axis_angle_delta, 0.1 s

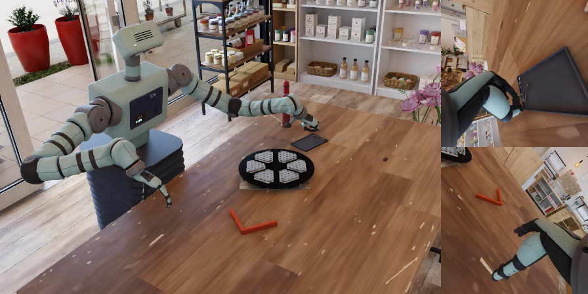R 454 -319 148, 1 0 -100, 98 17 1, 81, tips 13 -11 103, 18 87 105, 3 89 105. L 585 545 51, -28 45 -85, -92 -38 10, 0, tips 15 -34 90, 16 -45 91, 6 -37 57. Base. Camera 1399 -1148 1007, -55 69 -48, 80 59 -7

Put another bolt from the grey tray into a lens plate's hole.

right position: 0.0 0.0 0.0; rotation: 0.79 -0.61 -0.09 0.1; thumb: 0.0 0.0 0.0; index: 0.0 0.1 -0.1; middle: 0.0 0.0 0.0
left position: 0.0 0.0 0.2; rotation: 0.42 0.33 -0.85 4.7; thumb: 0.0 -0.2 -0.1; index: 0.0 0.2 -0.1; middle: 0.0 0.0 -0.1
base: 0.0 0.0 0.0
